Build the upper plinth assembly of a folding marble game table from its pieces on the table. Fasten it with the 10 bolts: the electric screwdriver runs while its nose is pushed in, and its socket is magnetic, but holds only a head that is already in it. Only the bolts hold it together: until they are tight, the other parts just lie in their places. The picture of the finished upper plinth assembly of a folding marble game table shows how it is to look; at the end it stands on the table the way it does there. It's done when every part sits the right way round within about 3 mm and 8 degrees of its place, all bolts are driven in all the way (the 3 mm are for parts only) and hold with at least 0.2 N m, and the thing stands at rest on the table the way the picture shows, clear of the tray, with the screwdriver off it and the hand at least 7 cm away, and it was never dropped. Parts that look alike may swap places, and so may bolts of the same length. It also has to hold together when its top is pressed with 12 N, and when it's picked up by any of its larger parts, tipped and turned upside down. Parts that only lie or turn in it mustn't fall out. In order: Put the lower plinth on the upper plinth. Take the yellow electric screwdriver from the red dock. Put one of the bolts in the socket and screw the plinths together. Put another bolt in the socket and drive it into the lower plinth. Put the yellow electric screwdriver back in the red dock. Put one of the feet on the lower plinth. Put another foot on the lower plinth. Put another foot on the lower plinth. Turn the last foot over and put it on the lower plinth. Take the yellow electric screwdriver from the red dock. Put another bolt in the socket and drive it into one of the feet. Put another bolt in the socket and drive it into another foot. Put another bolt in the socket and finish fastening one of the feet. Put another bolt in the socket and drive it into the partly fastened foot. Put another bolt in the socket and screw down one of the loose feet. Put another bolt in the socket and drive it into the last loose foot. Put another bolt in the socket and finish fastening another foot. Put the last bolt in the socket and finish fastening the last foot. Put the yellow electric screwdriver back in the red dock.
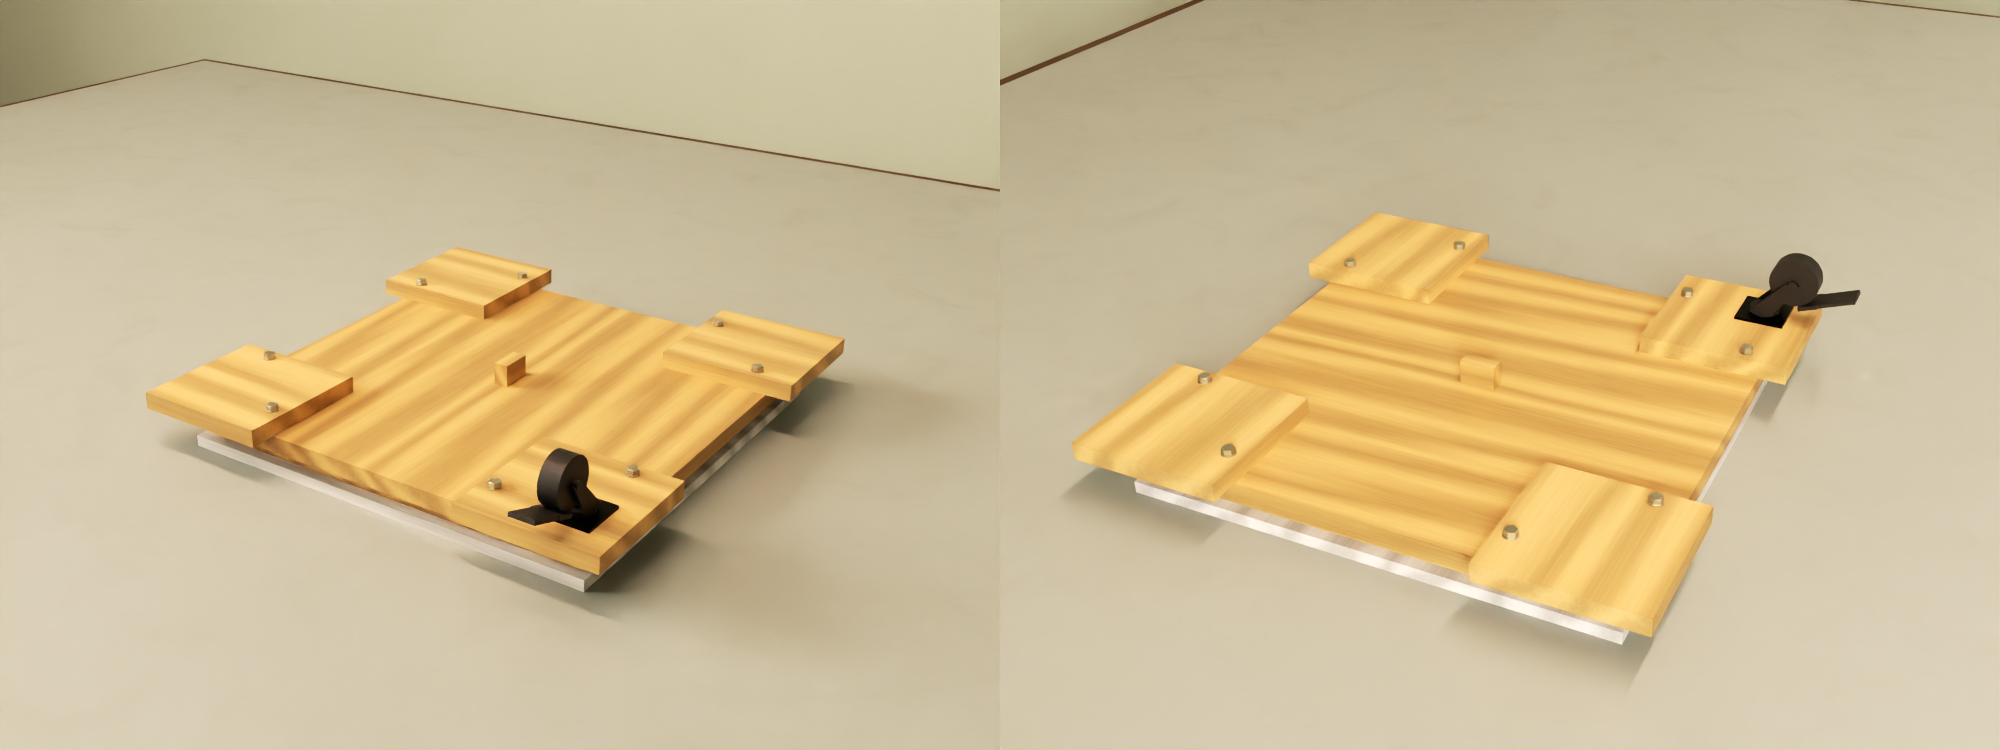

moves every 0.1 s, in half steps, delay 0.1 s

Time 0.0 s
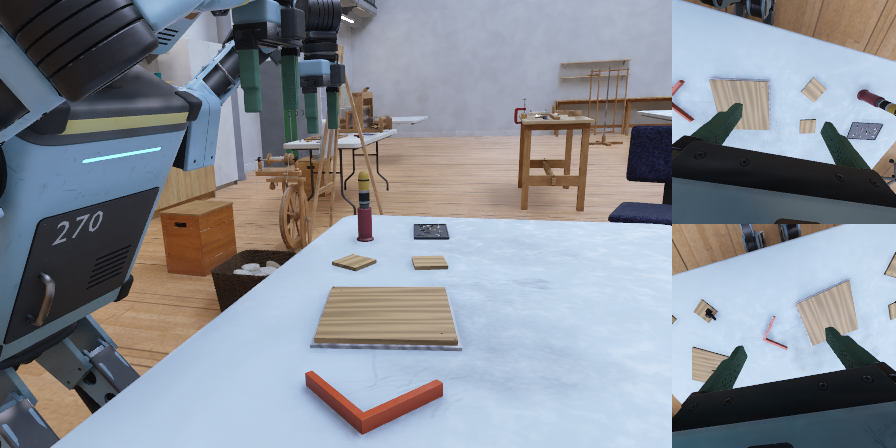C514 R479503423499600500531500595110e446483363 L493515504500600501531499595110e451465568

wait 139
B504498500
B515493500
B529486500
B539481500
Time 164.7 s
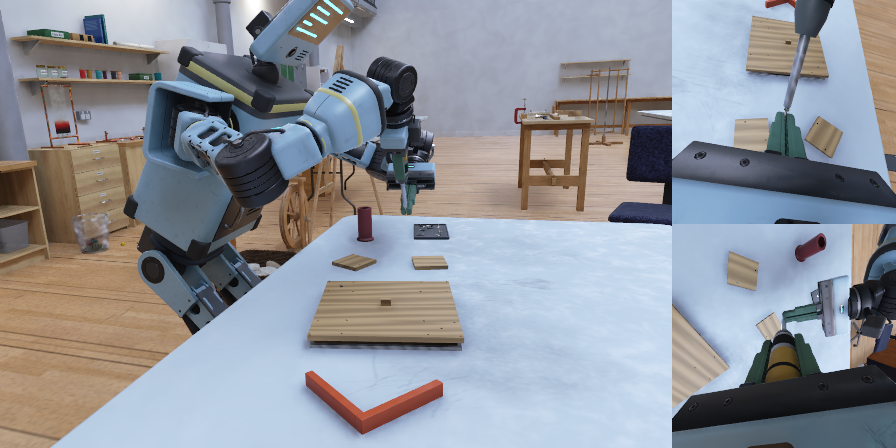C514 R533539515514585551526447581030e465527453 L537565530477565427405501530001e535551643

R501510508
R501512508
R501510506502498500500
hold
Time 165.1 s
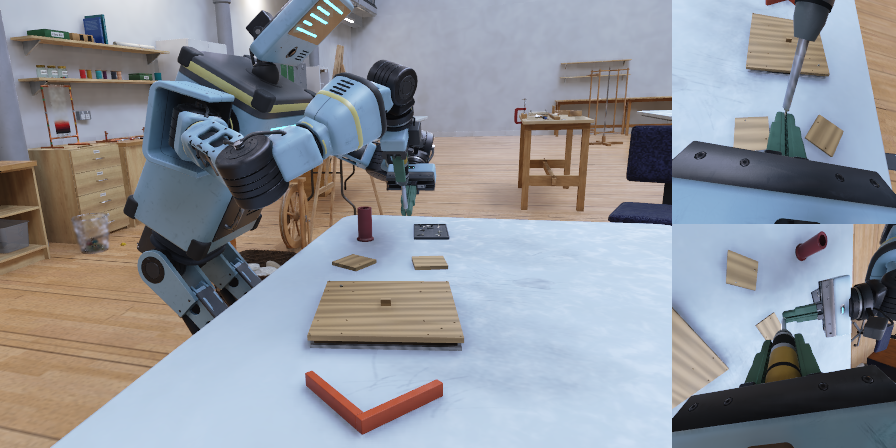C514 R533540515514585551526447581030e465528454 L537565530478566428405501530001e536551643

R501506506
R501508506
R501508506
hold
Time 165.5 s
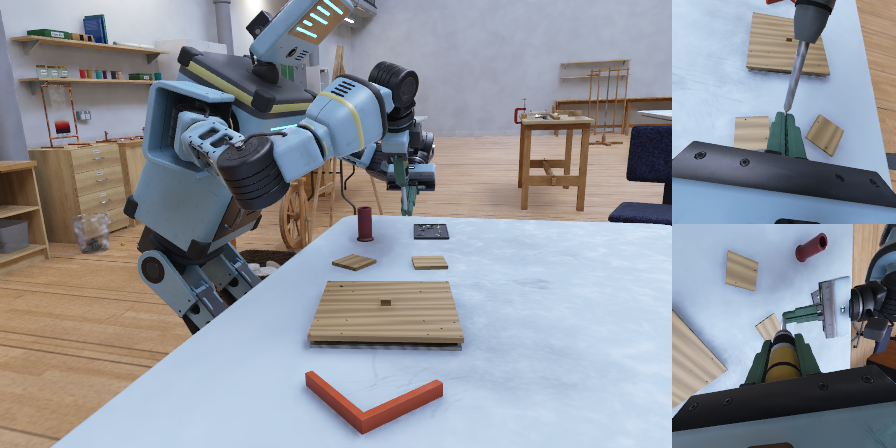C514 R533541516514585552525447581030e465528454 L537566530478566428405501530001e536551643

R501508506
hold
R501508506
R501508506
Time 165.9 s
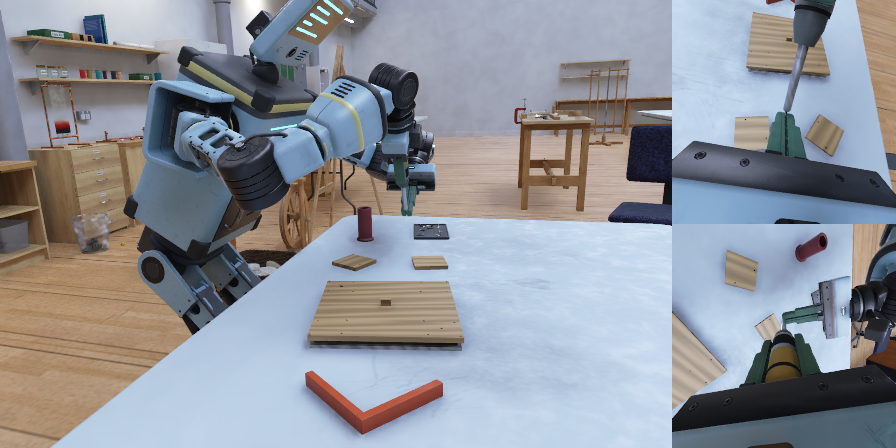C514 R533541516514584552525446581030e465528454 L537566530478566428405501530001e536551643

hold
R501508504
R501510504
hold
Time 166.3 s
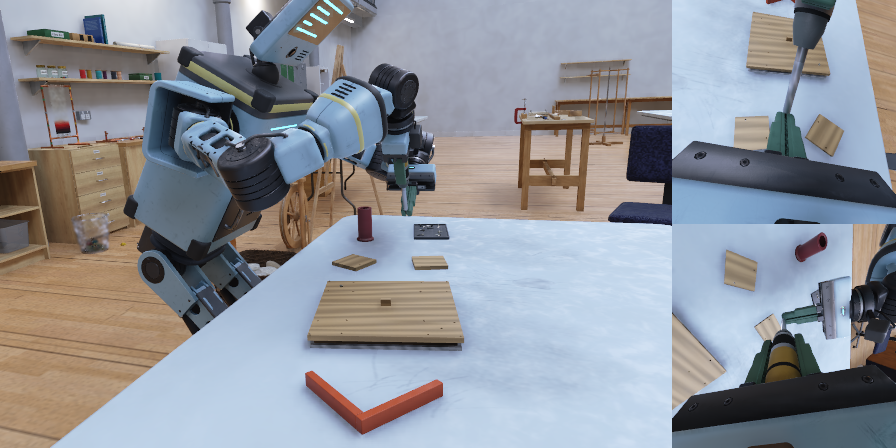C514 R534542516514584552525446580030e465528454 L537566530478566428405501530001e536551643

R499508504
R499506504
hold
hold
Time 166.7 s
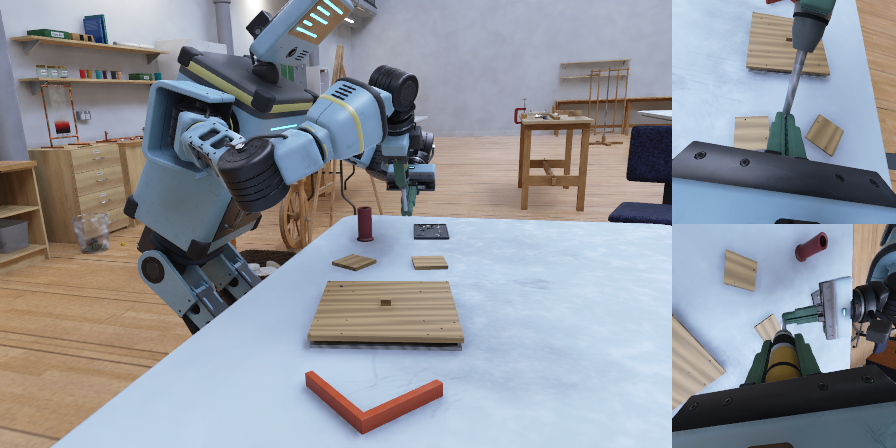C514 R534542517514584552525446580030e465529454 L537566530478566428405501530001e536551643

Re510536516
hold
R502504502
R498498498500502500500
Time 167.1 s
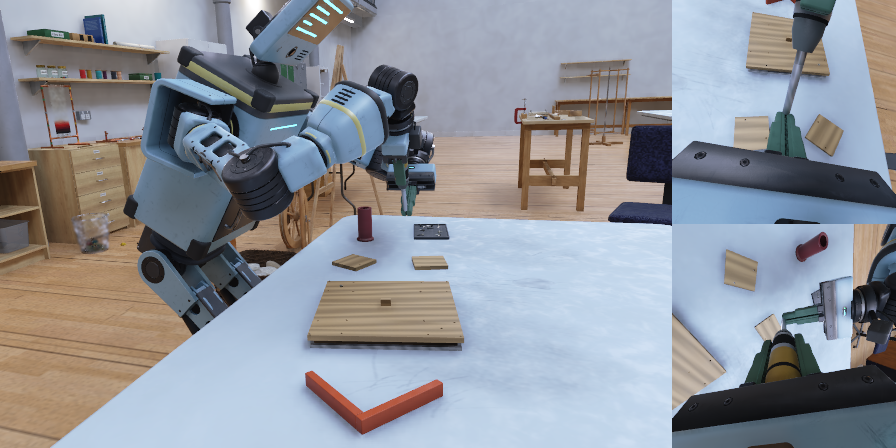C514 R534542517514584552525446581030e466533456 L537566530478566428405501530001e535550643

R498494498 L497492495496500501514
L498494498498500502509
R498500502500500500500 L500498498498500500500
hold
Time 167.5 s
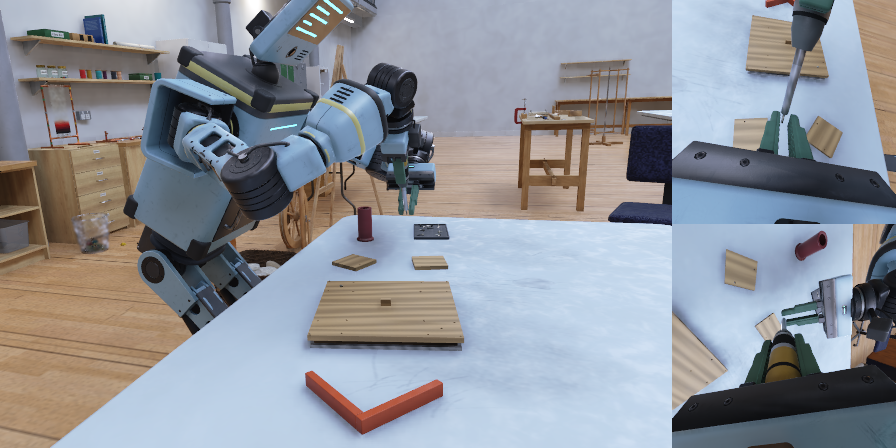C514 R533541516514584552526447580030e466532456 L537565530477565427405500530009e535551643

R500498500
R498492498 L500498500
R497488490500502500500 L501496504
R498486473497504504500 L502492512
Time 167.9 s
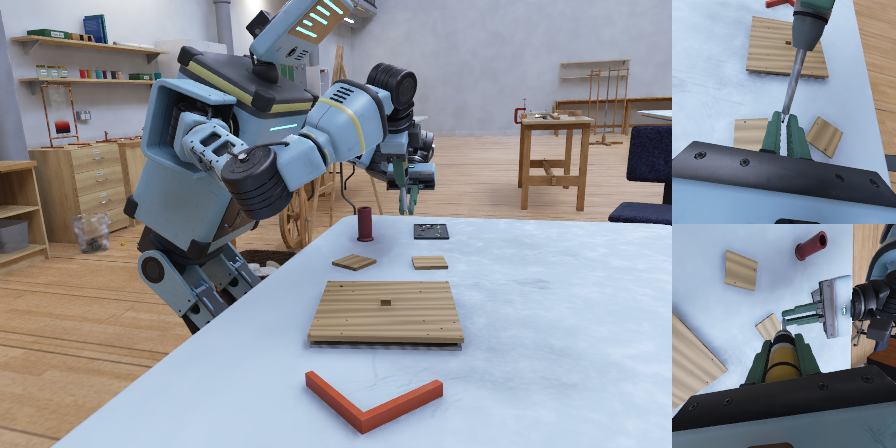C514 R533541516515585551526447580030e466532455 L537565530477564427405501530009e535551643

R501488454495508507500 L505488523503502496500
R501492434490514511500 L507482539503508490500
R502498417488520512500 L508478560506514485500e510472544
R504504404486524516500 L507476580509520477500
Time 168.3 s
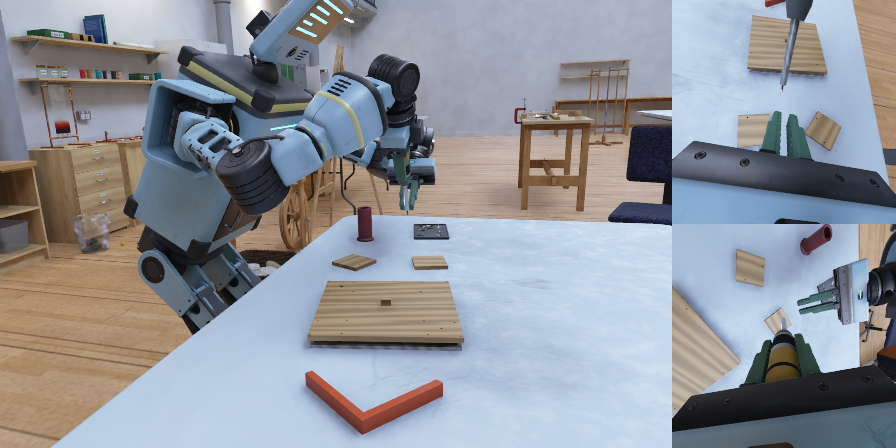C514 R533539507513587547534451581030e464529454 L538562535478566428406504533009e536549647

R507510396483528518500e486470488 L507476594512526471540
R507512392481528518500e486462486 L507480604513532467540
R506512388481530518500 L510480611515534466540
R505512392482530516500e491464491 L510484611517536466540
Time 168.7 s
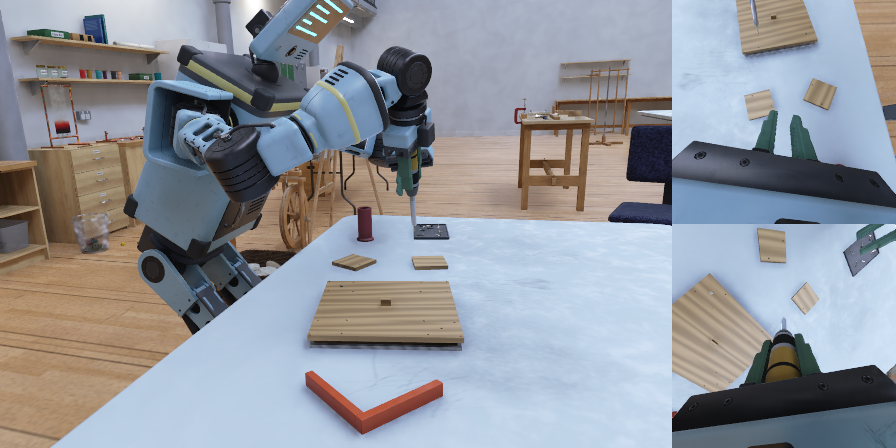C514 R534541485510593534554466577030e461523451 L540557554480576438415519550026e538541660

R505510392480530513500 L510482611517540468540e492456568
R507508392480530511500 L507482608518540470540
R507510394480530511500 L505480608518540470530
R507516392480530511500 L505484610518542472500
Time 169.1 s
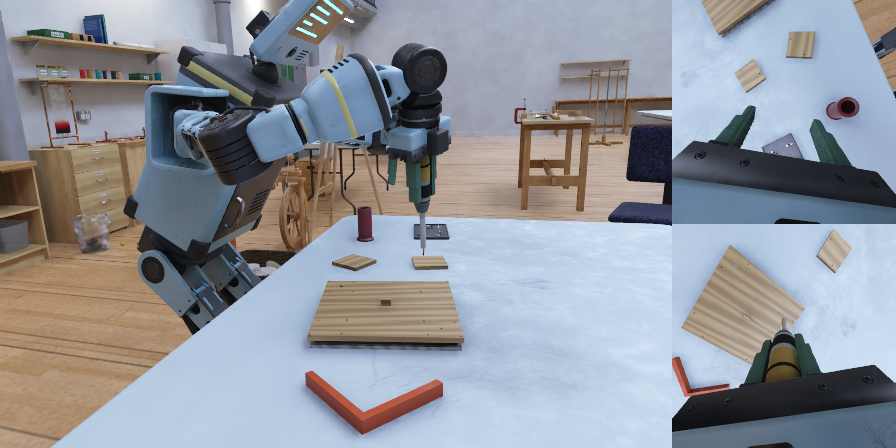C514 R536543461506598520573482566030e460516450 L542553578485587452438529573084e536533675

R508516398480528509500 L509482610520544475500
R508524414483524508500 L509480610521544477500
R507532434485520504500 L509478610521544479500
R506536456490512503500 L507478610521544481500
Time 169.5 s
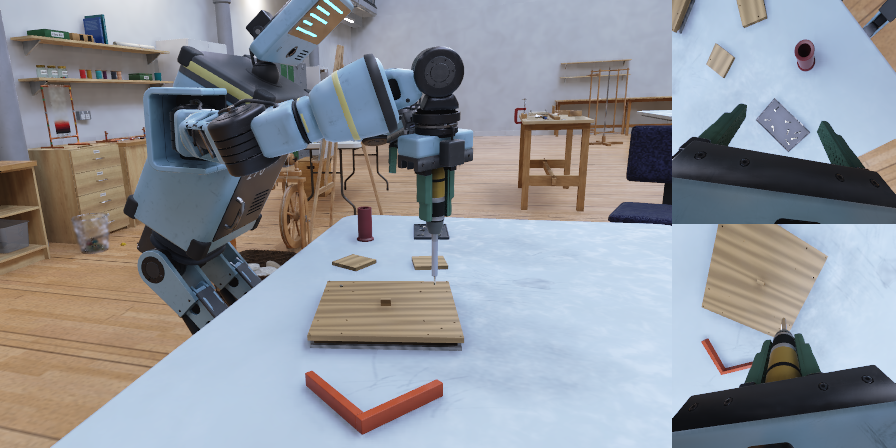C514 R537547440501600506586496551030e464514452 L543549601490595469470527592100e531526688

R506534475494506501500 L505478610521546483500
R505528491 L506476612522546485500e462468553
R504520499498502500500 L507476608522542487500e458458553
L505480594521538491500
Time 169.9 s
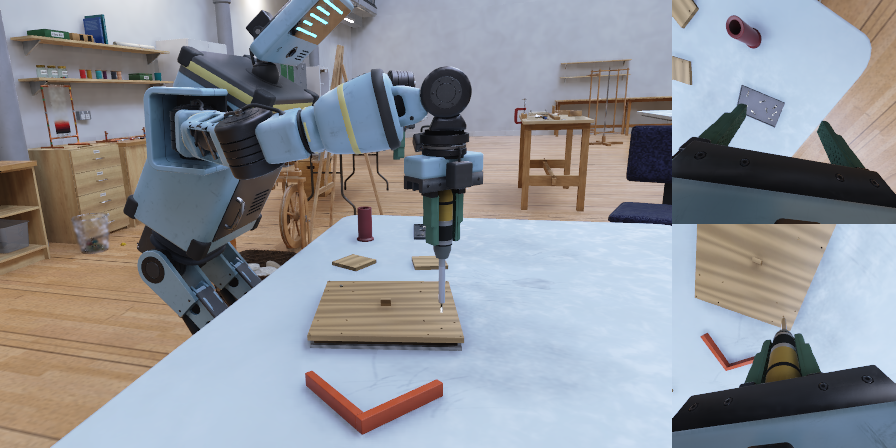C514 R538555433500600501589500545030e466516453 L544545625496599486505514599100e523520700

R500500502500500500500 L505484576517532492500
L505490551511522495500e477486521
L504494531507512497500
L502496512504506499500
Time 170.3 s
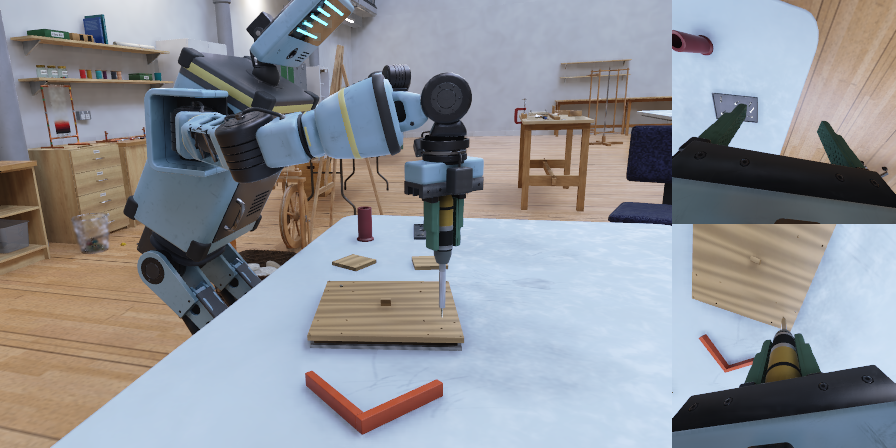C514 R538556433500600500590500545030e466517453 L545541641500600499529501596100e516515707

hold
R502498500
hold
hold
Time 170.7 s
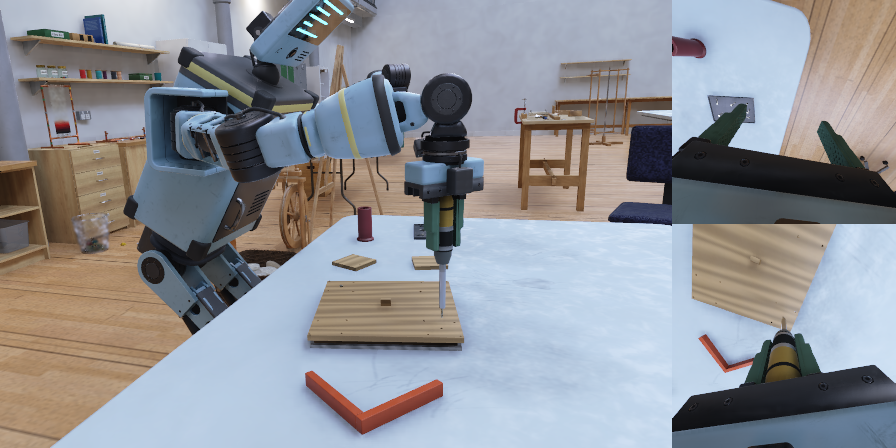C514 R538556433500600500589500545030e466517453 L546540643500600501531499595100e516515708

hold
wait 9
R498504498
R499512496
R499518496
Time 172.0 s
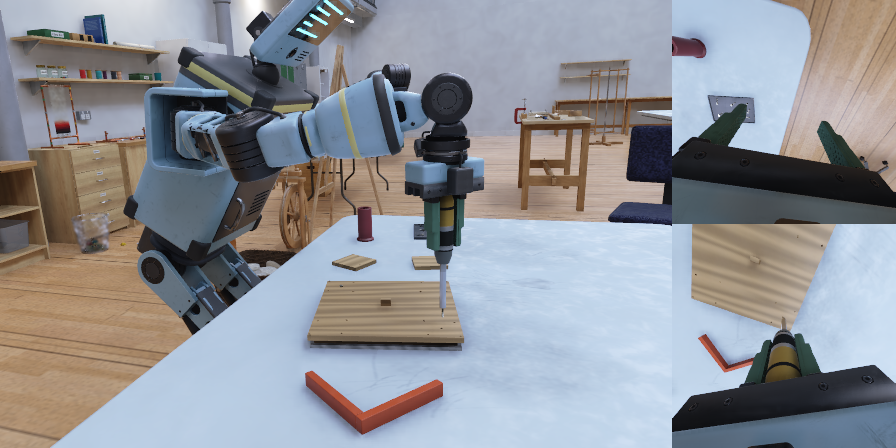C514 R538556433500600500589500545030e466517453 L546541643500600501531499595100e516515708

R498514498
R498506498
hold
R500500500
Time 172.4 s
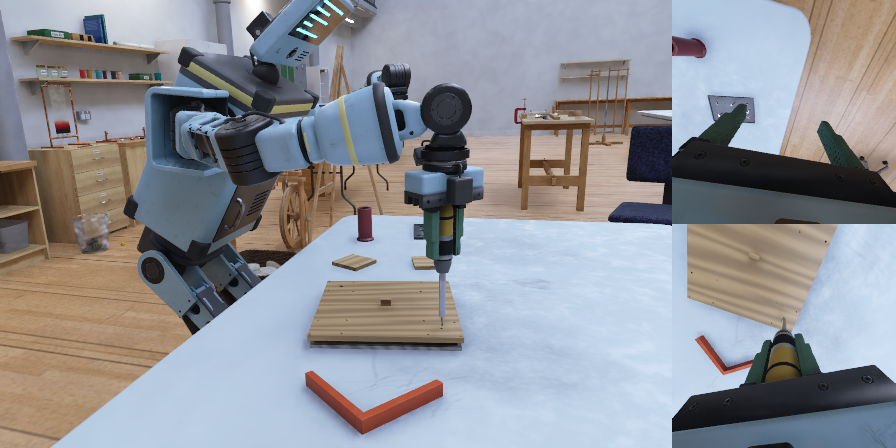C514 R538559432500600500589500545030e465518452 L546541643500600501531499595100e516515708

hold
hold
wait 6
R500500500
R500502500
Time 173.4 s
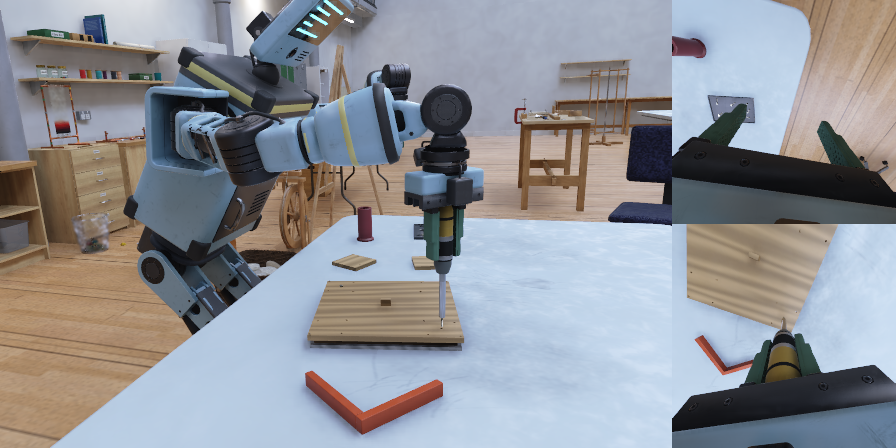C514 R538560432500600500589500545030e465518452 L546540643500600501531499595100e516515708

R500504500
hold
R500502500
R500502500
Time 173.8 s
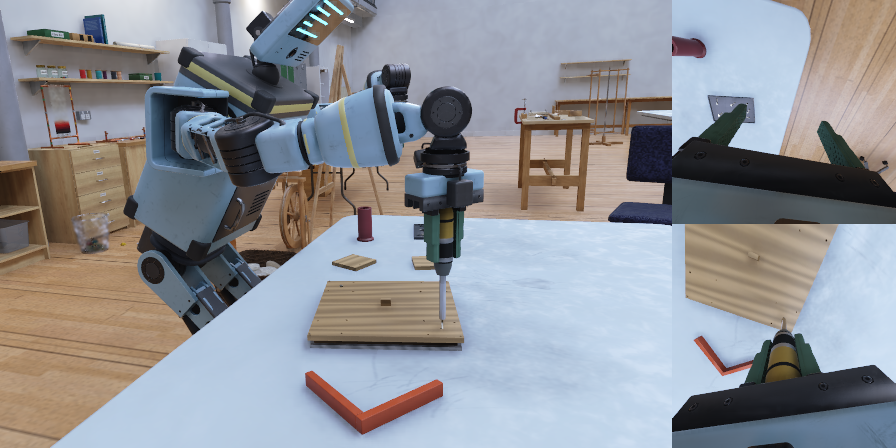C514 R538560432500600500589500545030e465519452 L546540643500600501531499595100e516515708

hold
hold
R500504500
R500502500
hold
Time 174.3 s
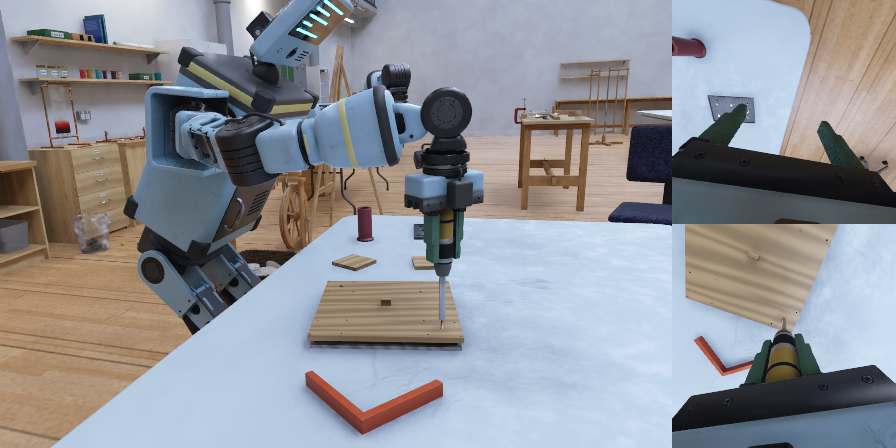C514 R538561432499600500589500545030e465519453 L546541643500600501531499595100e516515708

hold
hold
hold
hold
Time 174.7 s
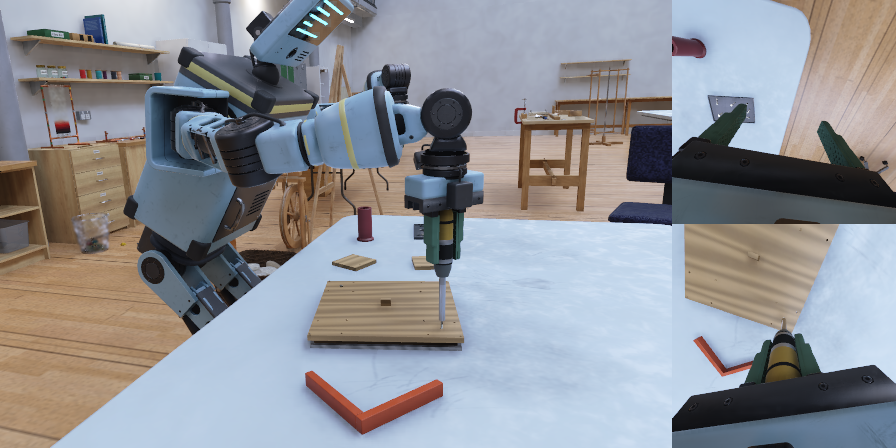C514 R538561432499600500589500545030e465519453 L546540643500600501531499595100e516515708

hold
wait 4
R500502500
R500506500
R500510500
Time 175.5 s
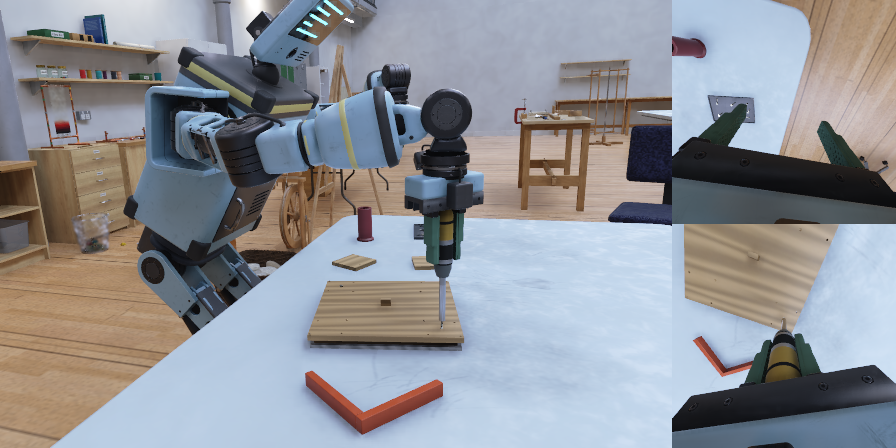C514 R538561432499600500589500545030e465519453 L546540643500600501531499595100e516515708

R500512500
R500512500
R500512500
R500514500
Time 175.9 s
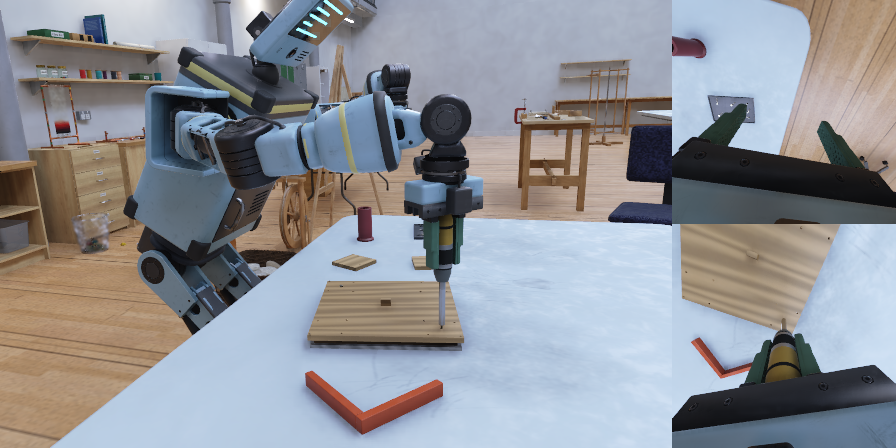C514 R538563432500600500589500545030e465520452 L545540643500600500531499595100e516515708

hold
hold
hold
hold
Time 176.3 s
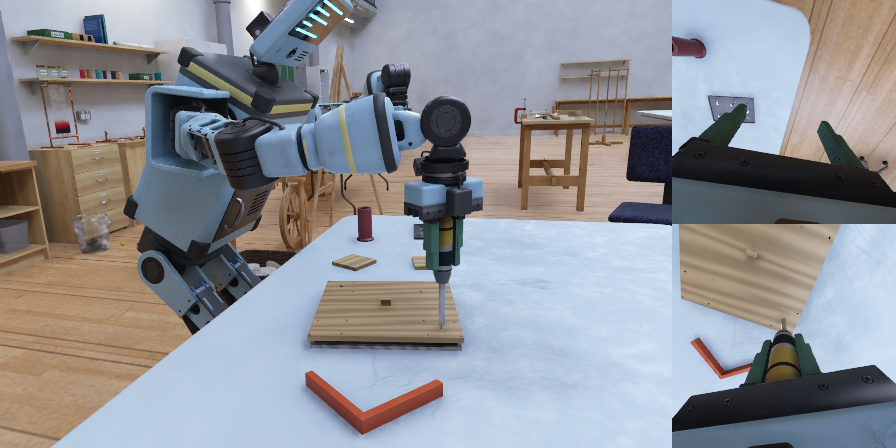C514 R538564432500600500589500545030e465520452 L545541643500600500531499595100e516515708

hold
hold
hold
R500512500
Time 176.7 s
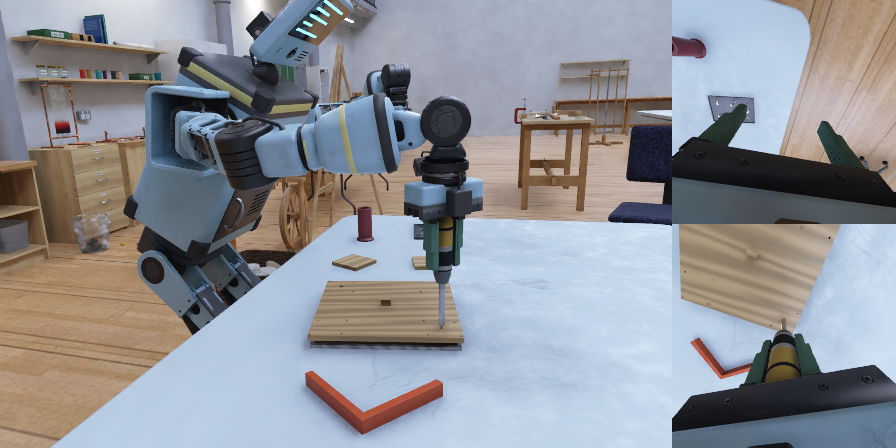C514 R538564432500600500589500545030e465520452 L545541643500600500531499595100e516515708

hold
hold
hold
hold
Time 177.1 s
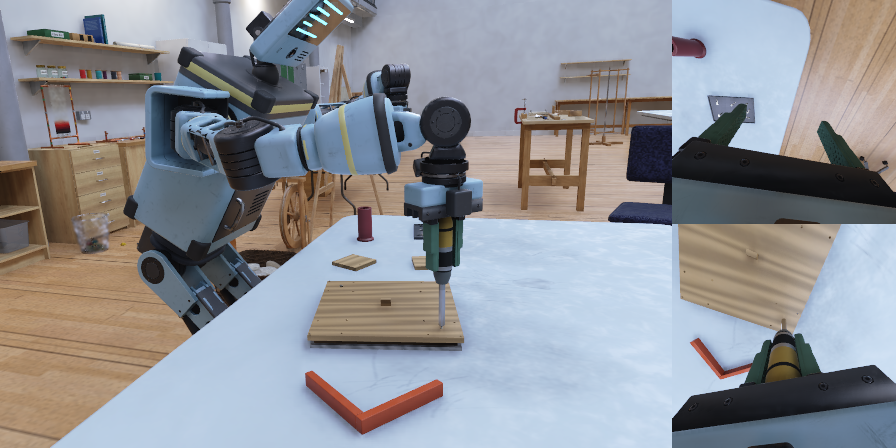C514 R538564433500600500589500545030e465520452 L545540643500600500531499595100e516515708

R500512500
hold
hold
hold
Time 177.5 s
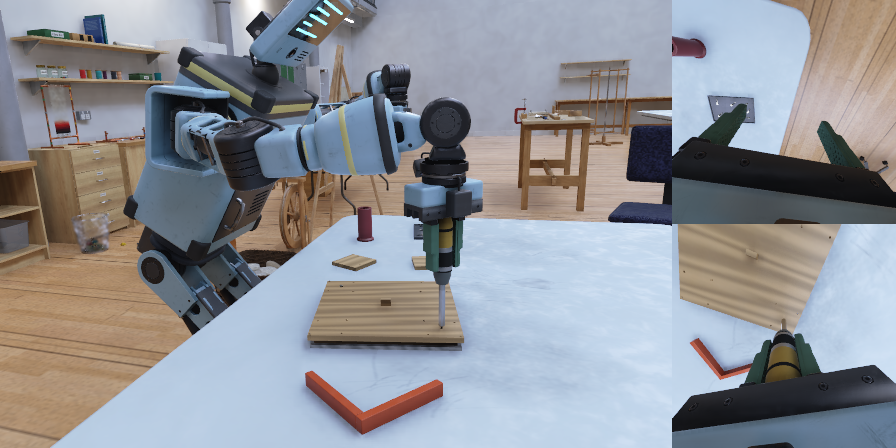C514 R538564433500600500589500545030e465520452 L545540643500600500531499595100e516515708

hold
R500512498
hold
hold
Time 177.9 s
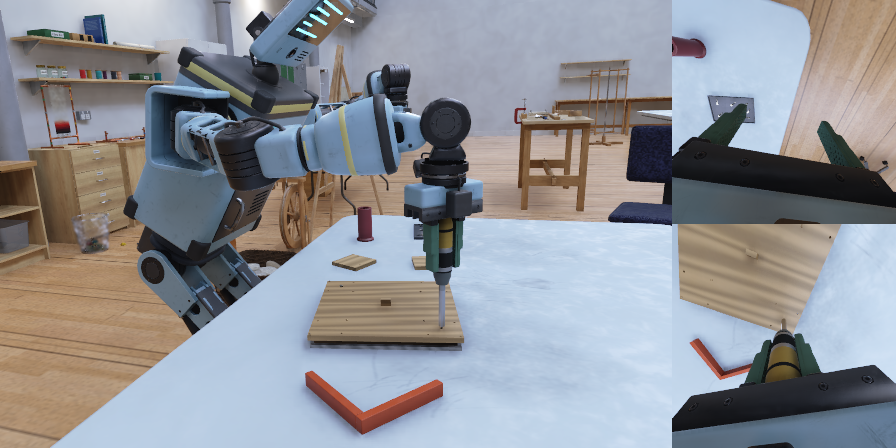C514 R538564432500600500589500545030e465520452 L545540643500600500531499595100e516515708

hold
R500512500
hold
hold
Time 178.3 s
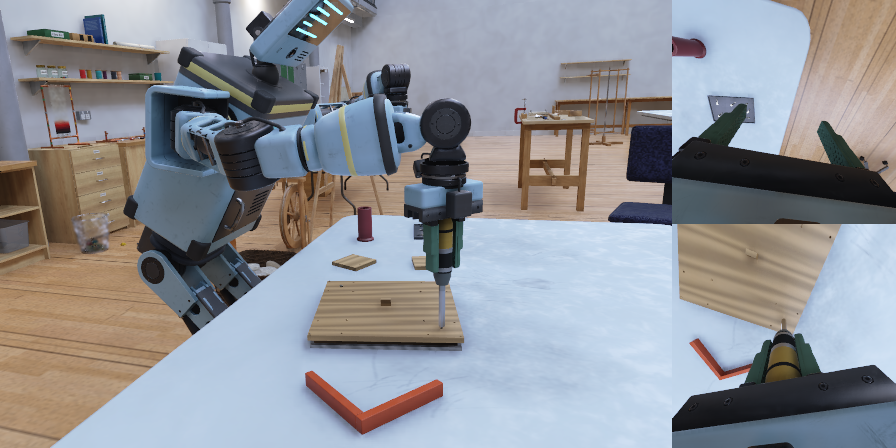C514 R538564432500600500589500545030e465520452 L545540643500600500531499595100e516515708

R500512500
hold
hold
R500512498
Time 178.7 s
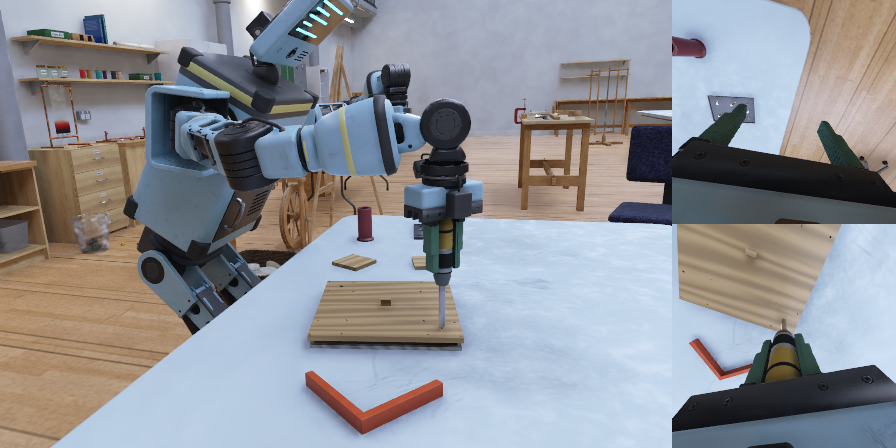C514 R538565433500600500589500545030e465520452 L545540643500600500531499595100e516515708

hold
R500512500
hold
hold
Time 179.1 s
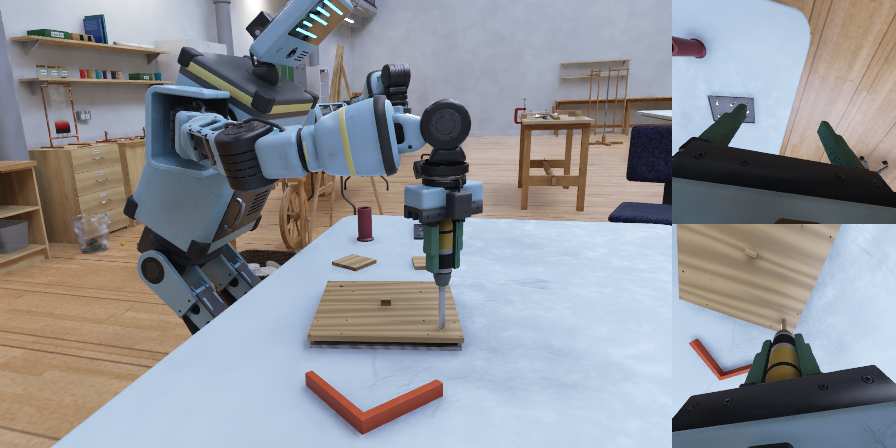C514 R538565432500600500589500545030e465520452 L545540643500600500531499595100e516515708

R500512500
R500514500
hold
hold
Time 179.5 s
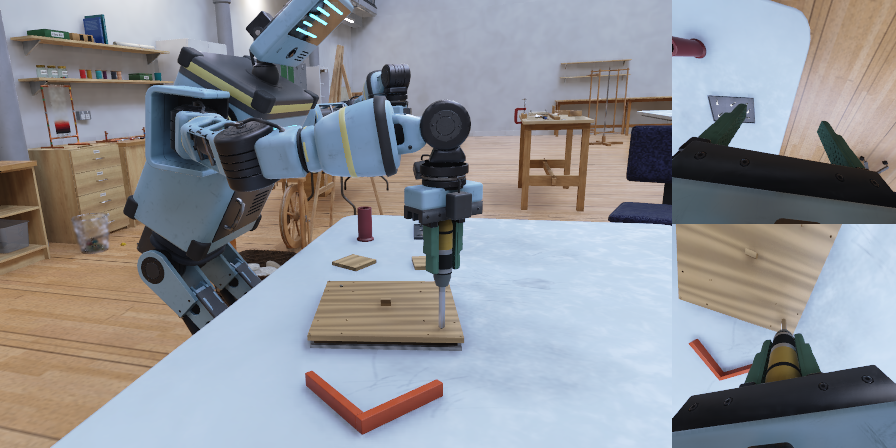C514 R538565433500600500589500545030e465521452 L545540643500600500531499595100e516515708

hold
hold
hold
R500514498
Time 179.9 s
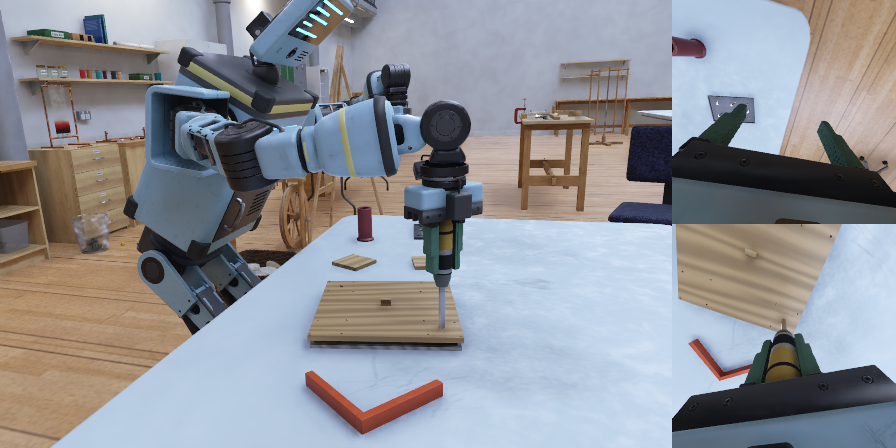C514 R538565433500600500589500545030e465521452 L545540643500600500531499595100e516515708

hold
hold
R500512500
hold
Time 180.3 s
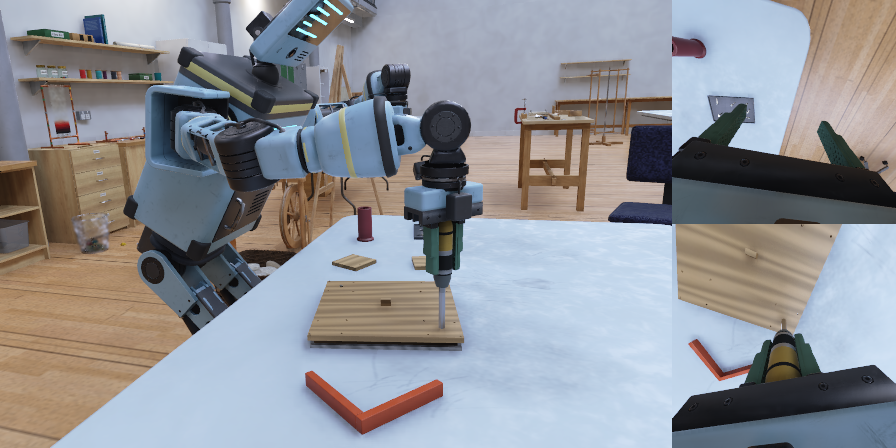C514 R538565432500600500589500545030e465521452 L545540643500600500531499595100e516515708

hold
hold
hold
R500512500
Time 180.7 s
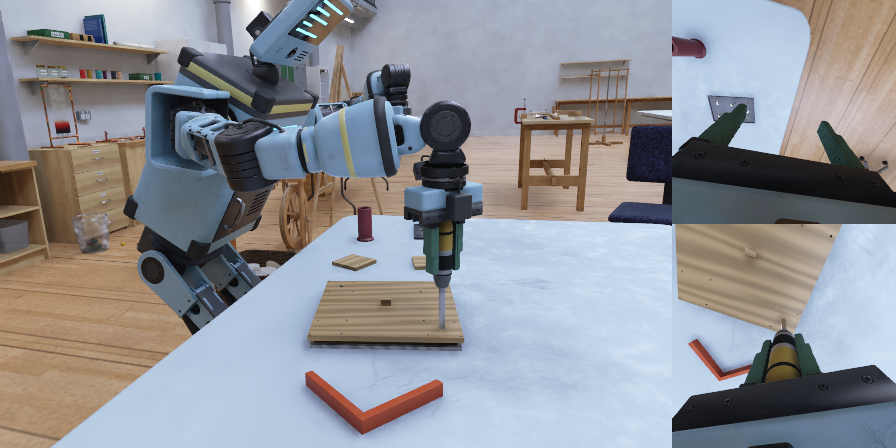C514 R538565432500600500589500545030e465521452 L545540643500600500531499595100e516515708

hold
hold
hold
hold
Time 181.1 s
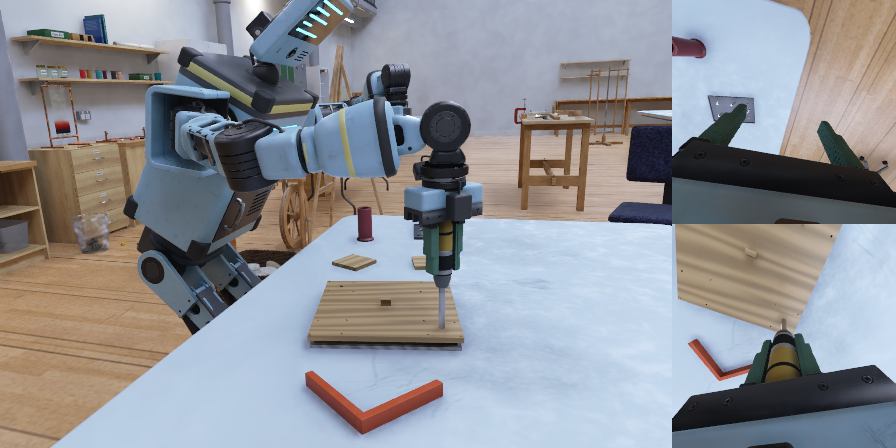C514 R538565432500600500589500545030e465521452 L545540643500600500531499595100e516515708

hold
hold
hold
hold
hold
hold
hold
R500512500
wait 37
R500508498
R500500498
R500486498
R500470500
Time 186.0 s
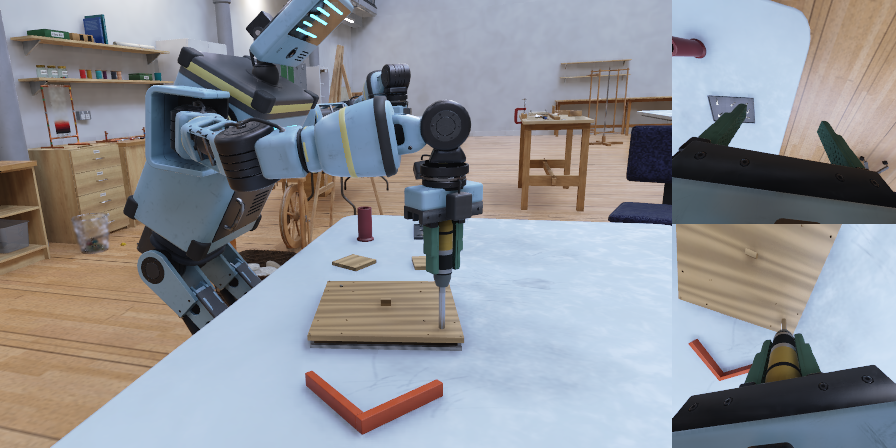C514 R538565432500600500589500545030e465520452 L546540643500600500531499595100e516515708

R497450506
R496440516500498500500
R493446533500494500500
R492458553500492500500
